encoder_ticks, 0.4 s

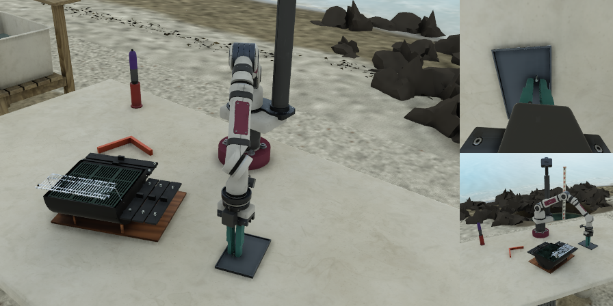R joints -36 57 77 -14 54 12, 399 286 16, 0 0 -100, 17 -99 0, 10. Camera 1178 902 839, -68 -55 -49, -64 77 1
1641,2692,2923,1883,2664,2181,10

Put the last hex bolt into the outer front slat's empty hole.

1641,2695,2922,1884,2661,2181,4
